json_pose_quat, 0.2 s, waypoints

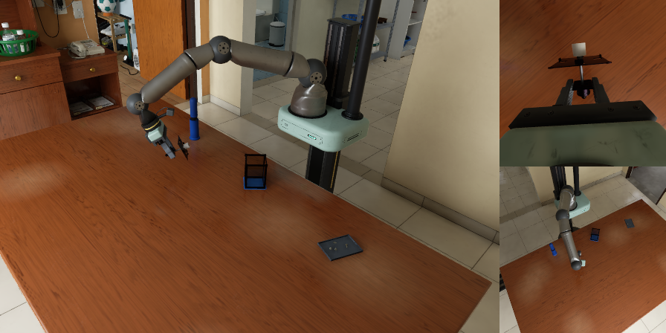R 590 -193 74, -37 32 -87, 58 82 5, 35. Base. Camera 1295 960 848, -59 -61 -53, -73 68 4
{"arm": {"position": [0.590, -0.193, 0.074], "rotation": [0.231, -0.287, -0.924, -0.099], "gripper": 0.035}, "base": [0.000, 0.000, 0.000]}

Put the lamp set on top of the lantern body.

{"arm": {"position": [0.585, -0.184, 0.098], "rotation": [0.243, -0.218, -0.936, -0.129], "gripper": 0.025}}
